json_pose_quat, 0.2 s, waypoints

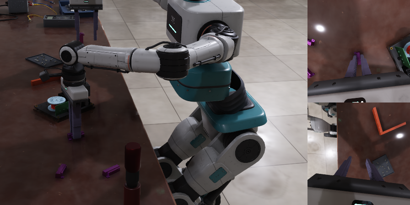R 427 -312 128, 0 0 -100, 100 -6 0, 58. L 516 295 16, 0 0 -100, 21 -98 0, 15. Base. Camera 589 1675 758, -20 -88 -42, -98 21 4
{"right": {"position": [0.427, -0.312, 0.128], "rotation": [0.002, 0.727, 0.687, 0.001], "gripper": 0.058}, "left": {"position": [0.516, 0.295, 0.016], "rotation": [0.000, 0.994, 0.108, 0.000], "gripper": 0.015}, "base": [0.000, 0.000, 0.000]}

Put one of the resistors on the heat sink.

{"left": {"position": [0.516, 0.295, 0.028], "rotation": [0.001, 0.994, 0.108, 0.000], "gripper": 0.007}}
